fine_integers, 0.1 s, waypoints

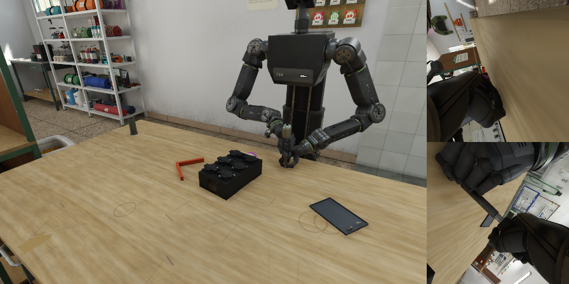R 477 112 110, 93 15 -35, -23 95 -19, 0, tips 30 53 86, 17 30 58, 5 26 62, -7 23 59, -18 23 58. L 408 103 4, 85 1 -53, -1 100 0, 0, tips 15 -34 89, 16 -45 92, 5 -38 52, -8 -36 47, -19 -35 43. Base. Camera 1338 426 577, -72 -55 -42, -59 81 -5
47680,11193,11024,-3520,18936,-286,0,2958,5349,8592,1652,3026,5844,468,2610,6215,-689,2282,5895,-1768,2294,5813,40754,10254,434,-156,21334,70,0,1462,-3384,8946,1607,-4516,9155,545,-3825,5246,-827,-3595,4727,-1858,-3530,4278,0,0,0

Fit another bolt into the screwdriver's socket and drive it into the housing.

47585,11346,10845,-3457,18852,-289,0,2879,5520,8531,1753,3730,4561,426,4003,4920,-989,3681,4494,-1886,3487,3626,40774,10265,462,-161,21338,64,76,1569,-3943,8692,1649,-4075,8844,545,-3830,5243,-833,-3606,4718,-1839,-3532,4268,20,38,3
